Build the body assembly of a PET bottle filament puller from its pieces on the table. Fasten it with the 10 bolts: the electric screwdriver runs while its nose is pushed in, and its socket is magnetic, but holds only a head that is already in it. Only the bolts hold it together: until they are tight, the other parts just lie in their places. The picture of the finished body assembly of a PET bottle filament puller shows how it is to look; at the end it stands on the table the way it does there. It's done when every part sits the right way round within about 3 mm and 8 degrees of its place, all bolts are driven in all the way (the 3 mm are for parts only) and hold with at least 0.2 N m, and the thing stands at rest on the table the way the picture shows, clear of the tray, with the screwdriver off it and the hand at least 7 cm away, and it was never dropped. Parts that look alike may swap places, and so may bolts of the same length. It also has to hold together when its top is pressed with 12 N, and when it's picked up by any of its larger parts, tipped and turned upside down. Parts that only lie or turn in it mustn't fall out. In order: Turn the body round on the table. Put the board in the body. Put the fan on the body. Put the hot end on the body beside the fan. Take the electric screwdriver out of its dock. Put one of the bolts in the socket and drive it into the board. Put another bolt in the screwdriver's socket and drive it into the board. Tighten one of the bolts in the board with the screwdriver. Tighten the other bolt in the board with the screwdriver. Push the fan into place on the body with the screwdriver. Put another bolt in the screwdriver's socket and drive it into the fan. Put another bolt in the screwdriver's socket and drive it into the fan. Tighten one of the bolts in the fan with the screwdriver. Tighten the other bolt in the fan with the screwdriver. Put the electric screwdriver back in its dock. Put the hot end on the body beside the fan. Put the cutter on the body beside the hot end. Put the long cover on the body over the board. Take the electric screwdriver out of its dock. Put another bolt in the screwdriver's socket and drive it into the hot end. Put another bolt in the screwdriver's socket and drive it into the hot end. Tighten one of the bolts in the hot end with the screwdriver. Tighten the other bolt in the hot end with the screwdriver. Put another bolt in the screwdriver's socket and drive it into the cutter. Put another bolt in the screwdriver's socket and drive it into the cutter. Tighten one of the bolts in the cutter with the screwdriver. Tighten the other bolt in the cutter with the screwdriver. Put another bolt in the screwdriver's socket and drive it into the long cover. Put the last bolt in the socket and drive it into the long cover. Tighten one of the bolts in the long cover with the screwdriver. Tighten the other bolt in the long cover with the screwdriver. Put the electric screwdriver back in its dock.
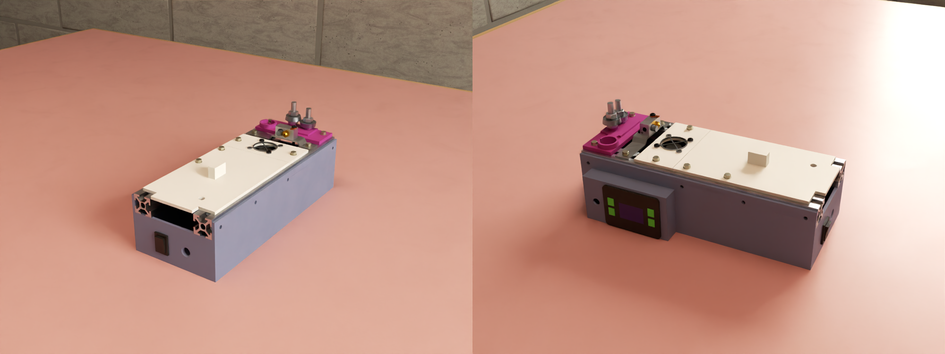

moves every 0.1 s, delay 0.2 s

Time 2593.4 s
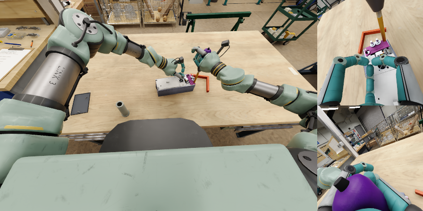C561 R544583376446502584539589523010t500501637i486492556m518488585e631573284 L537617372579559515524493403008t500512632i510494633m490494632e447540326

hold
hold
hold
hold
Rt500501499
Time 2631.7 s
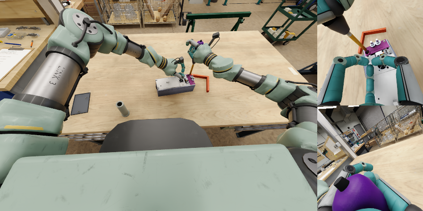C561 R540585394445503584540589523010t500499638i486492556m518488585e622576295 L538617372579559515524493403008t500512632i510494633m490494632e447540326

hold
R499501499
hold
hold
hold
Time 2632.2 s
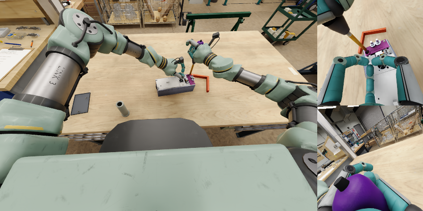C561 R540585394446504584540589522010t500499638i486492556m518488585e622576296 L538617372579559515524493403008t500512632i510494633m490494632e447540326

hold
Rt500502499
hold
hold
hold
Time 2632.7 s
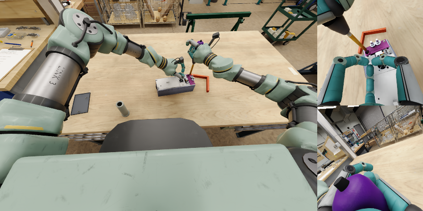C561 R540585394446504584540589522010t500499638i486492556m518488585e622576296 L538617372579559515524493403008t500512632i510494633m490494632e447540326

hold
hold
hold
hold
hold
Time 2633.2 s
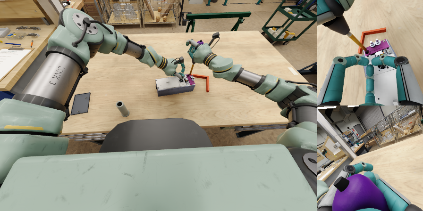C561 R540585394446504584540589522010t500499638i486492556m518488585e622576296 L538617372579559515524493403008t500512632i510494633m490494632e447540326

hold
hold
Rt500503499
hold
hold
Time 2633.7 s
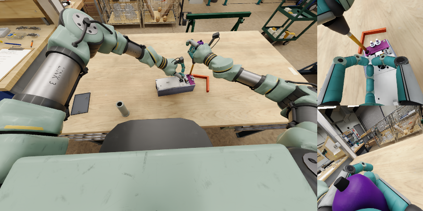C561 R540585394446504584540589522010t500499638i486492556m518488585e622576296 L538617372579559515524493403008t500512632i510494633m490494632e447540326

hold
hold
Rt500502499
hold
hold
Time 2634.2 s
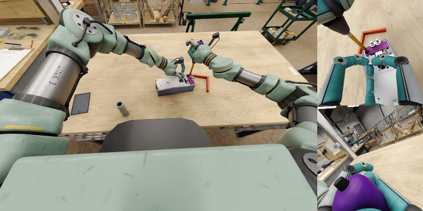C561 R540585394446504584540589522009t500500638i486492556m518488585e622576296 L538617372579559515524493403008t500512632i510494633m490494632e447540326

hold
R498499499502498501500t500501499
R498497498502497501500
R498497497501496500500
R498496497501496500500
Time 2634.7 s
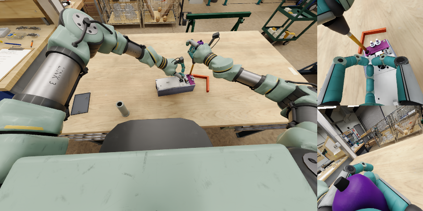C561 R540585394445503584540589522010t500500638i486492556m518488585e622576296 L538617372579559515524493403008t500512632i510494633m490494632e447540326

R498491497
R499485497
R499484497
R499491497501499500500t500502499
hold
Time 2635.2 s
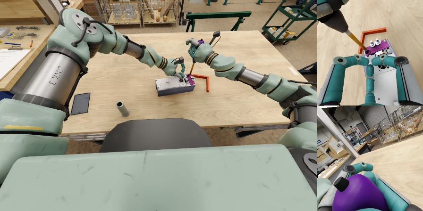C561 R539583393442502581538589525010t500499638i486492556m518488584e623575295 L538617372579559515524493403008t500512632i510494633m490494632e447540326

hold
hold
hold
Rt500503499
hold
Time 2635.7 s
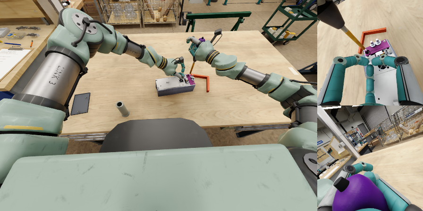C561 R539581393441501581537589526009t500500638i486492556m518488584e623575294 L537617371579559515524493403008t500512632i510494633m490494632e447540326

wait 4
Rt500502499
hold
hold
Rt500501499
R499493499
R500484499
R502478491499501499500
R504480476499502499500
R507486463499503499500
R508493456500504499500
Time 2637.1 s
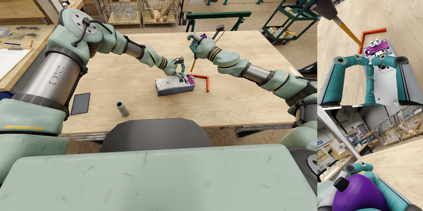C561 R540576391441501581538589526010t500499638i486492556m518488584e624571295 L537617371579559515524493403008t500512632i510494633m490494632e447540325

R507501462500503499500
R504510474
R501515487499501499500t500502500
R499517495
R498512498
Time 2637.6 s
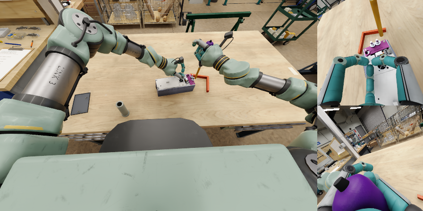C561 R543576377445502584539589524010t500499638i486492556m518488584e631568286 L537617372579559515524493403008t500512632i510494633m490494632e447540326

R499506499500500500500
hold
hold
hold
hold
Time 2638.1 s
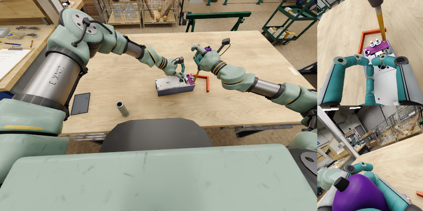C561 R543581376446502584539589524010t500499638i486492556m518488584e631572284 L537617371579559515524493403008t500512632i510494633m490494632e447540326

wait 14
Rt500501499
hold
hold
hold
hold
Rt500502499
hold
hold
hold
hold
Rt500503499
hold
hold
hold
hold
hold
hold
Rt500502499
hold
hold
hold
R499499499t500501499
R500500499
R500501499
R500501498
hold
R499500498
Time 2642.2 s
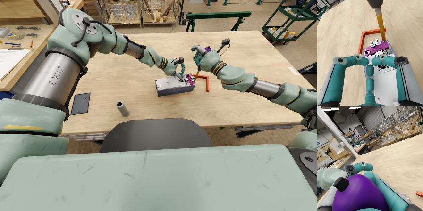C561 R544582376446501584539589524010t500499638i486492556m518488584e631572284 L537617372579559515524493403008t500512632i510494633m490494632e447540326

R499500499
Rt500502500
R498500500
R498500500
R498500500
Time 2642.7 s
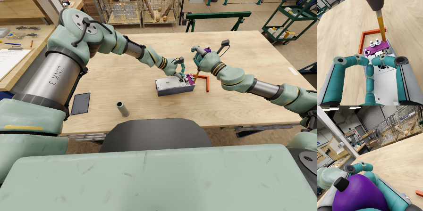C561 R544582376446502584539589524010t500499638i486492556m518488584e631573284 L537617372579559515524493403008t500512632i510494633m490494632e447540326

R498501500
hold
R498502499
hold
R498502499
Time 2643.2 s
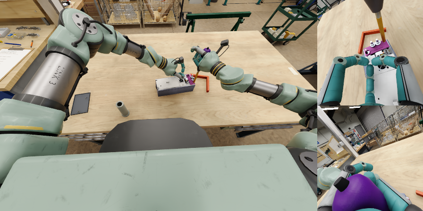C561 R543583377446502584540589523010t500499638i486492556m518488584e631573285 L537617372579559515524493403008t500512632i510494633m490494632e447540326

R498502499
hold
R499502499
R499502499
hold
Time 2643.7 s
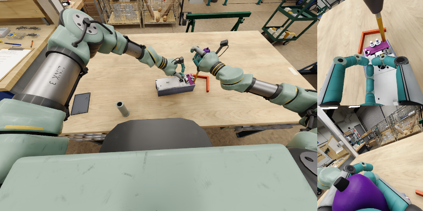C561 R543583377446503584540589523010t500499638i486492556m518488584e631573285 L537617372579559515524493403008t500512632i510494633m490494632e447540326

R499501499
hold
hold
R498501499
R498502499
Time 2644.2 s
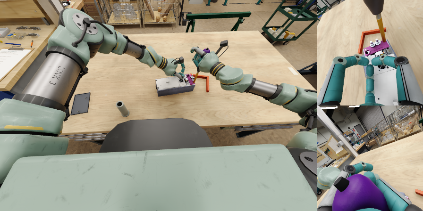C561 R543584377446503584540589522010t500499638i486492556m518488584e631573285 L538617372579559515524493403008t500512632i510494633m490494632e447540326

hold
hold
hold
hold
hold
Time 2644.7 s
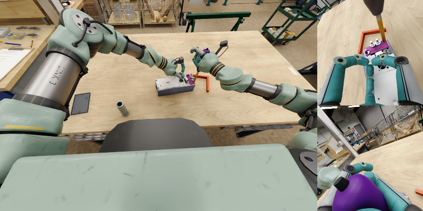C561 R543584377446503584540589522010t500499638i486492556m518488584e630573285 L538617372579559515524493403008t500512632i510494633m490494632e447540326

R499502499
hold
hold
hold
R498502499
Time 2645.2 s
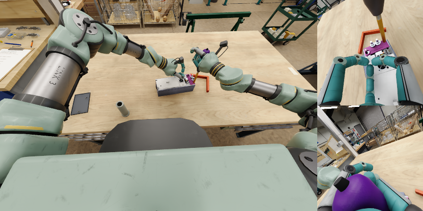C561 R543584377446503584540589522010t500499638i486492556m518488584e630573285 L538617372579559515524493403008t500512632i510494633m490494632e447540326

hold
hold
hold
R499501498
hold
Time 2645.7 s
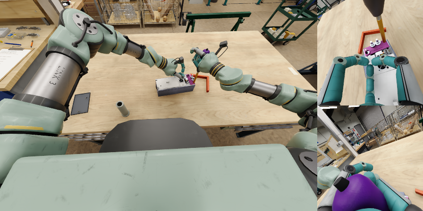C561 R543585377446503584540589522010t500499638i486492556m518488584e630573285 L538617372579559515524493403008t500512632i510494633m490494632e447540326

hold
R499502499
hold
hold
Rt500501499
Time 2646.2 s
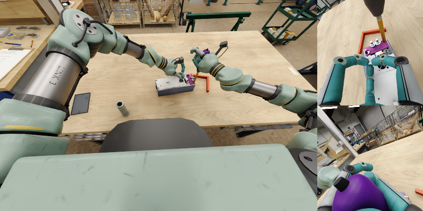C561 R543585377446503584540589523010t500499638i486492556m518488584e630573285 L538617372579559515524493403008t500512632i510494633m490494632e447540326

hold
hold
hold
Rt500502499
hold
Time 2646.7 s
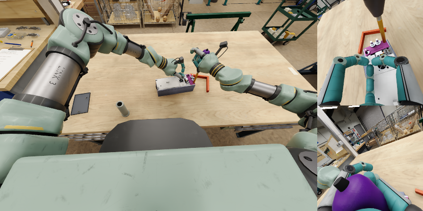C561 R543585377446503584540589522010t500499638i486492556m518488584e630574285 L538617372579559515524493403008t500512632i510494633m490494632e447540326

hold
hold
Rt500503499
hold
hold
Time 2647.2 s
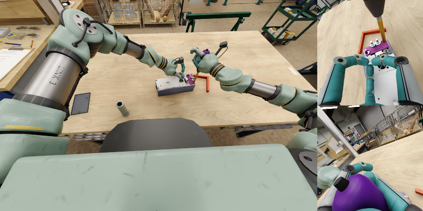C561 R543585377445503584540589523010t500499638i486492556m518488584e630574285 L538617372579559515524493403008t500512632i510494633m490494632e447540326

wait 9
Rt500502499
hold
hold
hold
hold
hold
hold
hold
hold
R498500499
R498498498501498500500
R497497498501496500500
R498497497501496500500t500501499
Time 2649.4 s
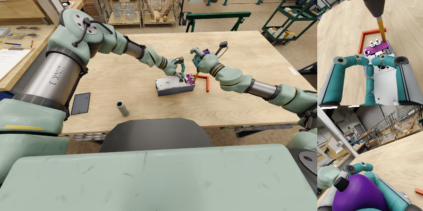C561 R543585377446503584540589522010t500499638i486492556m518488584e630574285 L538617372579559515524493403008t500512632i510494633m490494632e447540326

R499494497501497501500
R500488497
R500484497501499500500
hold
Rt500502500
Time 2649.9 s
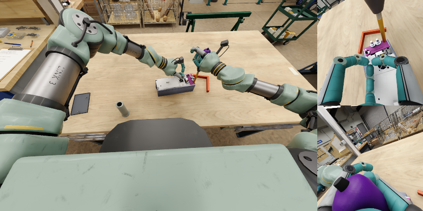C561 R543583376442502581538589525010t500499638i486492556m518488584e631573283 L537617372579559515524493403008t500512632i510494633m490494632e447540326

hold
hold
hold
hold
Rt500503498
hold
hold
hold
Rt500501500
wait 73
Lt500501500i501500500m499499500
R499491499 L492499497502501501500
R498481499i525521463 L482500496505504503500t500501500i502499500m498499500
R491473500 L467501494509508506500t500502500i502499500
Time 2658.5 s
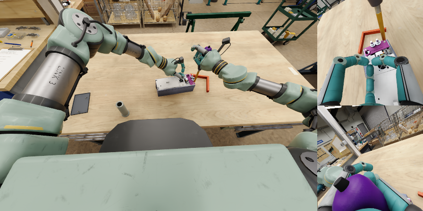C561 R543581376442502581538589525010t500499638i486492556m518488584e631571283 L537617372579559515524493403008t500512632i510494633m490494632e447540326

R480471500 L456503492512511509500m498499500
R466474503 L447504490514514511500t500502500i502499500m498499500
R454478505 L442504488515516512500
R446482507500501499500 L439505488516517513500t500502500i502499500m498499500
R444483507 L438505487516518513500
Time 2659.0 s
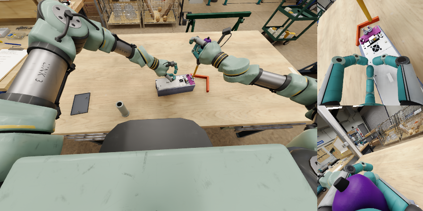C561 R537571376441502581538589526010t500499638i486492556m518488584e629565289 L523619369575565514511509401013t500515633i512493633m488493632e437535325

R444483506 L439505488515518512500
R445481505499501500500 L440503489514519512500
R445481505 L440503489513519512500e469491489
R445481505 L439503488513519512500e464495487
R444482505500501499500 L439505487513520512500e461500485
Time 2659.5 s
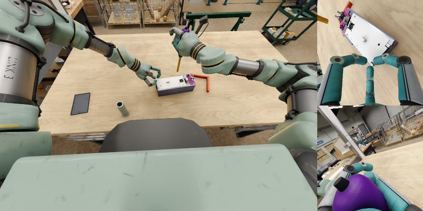C561 R513564380442501582538589526010t500499638i486492556m518488584e613564309 L495622364565575512480532407017t500517633i514492633m486492632e422527320

R443482505 L439505487512520512500e462503483
R442481505 L439506488512521512500
R443480505499501500500 L438506488511521512500
R444480505499502500500 L439505488511522512500
R445481505 L440505487510522512500
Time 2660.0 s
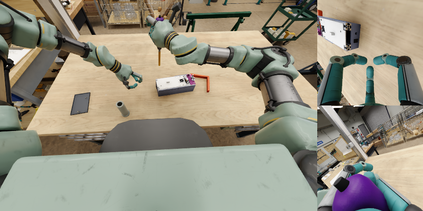C561 R487556383443501582539589525010t500499638i486492556m518488584e590561324 L467624359554584510447543427017t500517633i514492633m486492632e405525312

R446482505 L440505487509522512500e465512478
R446482506 L440505487508522512500e463517476
R451484505500501500500 L440505488508523511500e464521474
R456486504 L440505489508523511500e467522474
R467490503 L441506489507523511500e471524475
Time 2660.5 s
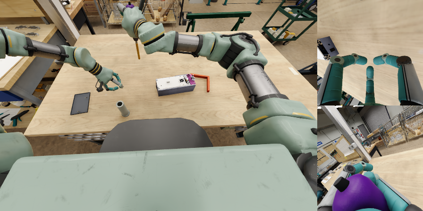C561 R457548384444502583539589524010t500499638i486492556m518488584e557554328 L434628350539592507417539460017t500517633i514492633m486492632e382530295

R477490502 L441505489506523511500e475523476
R488494500 L441505489505524511500e478524477
L442505489504524511500e481524479
L446503491504523510500e485521481
L451505491503520509500
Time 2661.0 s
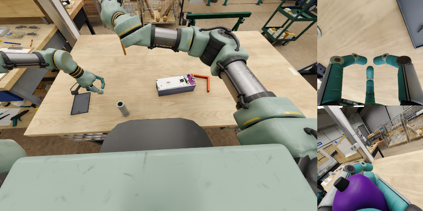C561 R444545385445501584539589524010t500499638i486492556m518488584e547553328 L409632346528596504404528494017t500517633i514492633m486492632e372539285

R502500499 L462505492502516507500
Ri525520463 L473500495502512505500
L485499496501507504500
L494499497501503502500
L499498498
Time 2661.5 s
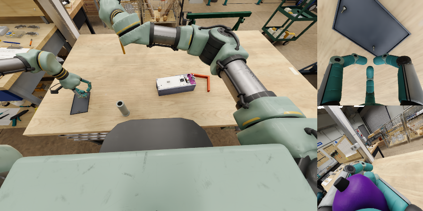C561 R444544385445501583539589524010t500499638i486492556m518488584e546552328 L387633342516599502404515525017t500517633i514492633m486492632e367543278

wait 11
L501498499
hold
Rt500502498
hold
hold
hold
hold
hold
hold
hold
hold
hold
L501500499
L501507498e501510503
L501513497500499500500
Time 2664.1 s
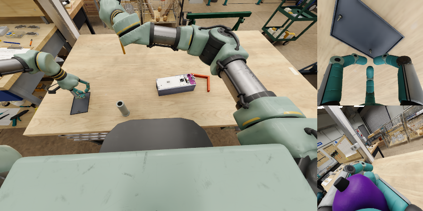C561 R444544385445501583539589524010t500499637i486492556m518488584e546552328 L386633342515599503405514527017t500517633i514492633m486492632e366543277

L501516496
L501514497
L502511498
Rt500502499 L501508499
hold
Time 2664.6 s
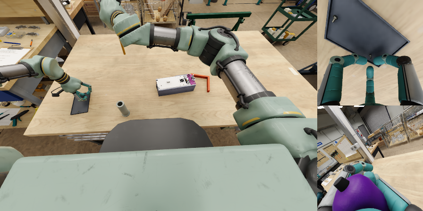C561 R444545385445501583539589524010t500499637i486492556m518488584e546552328 L385640341515599502404514526017t500517633i514492633m486492632e366548278

hold
Lt500499501i499500500m501501501
Rt500503499 Lt500498499i497501498m502501499
Lt500496498i494503496m504503497
Lt500495497i493504495m506504496
Li495503497m505503497
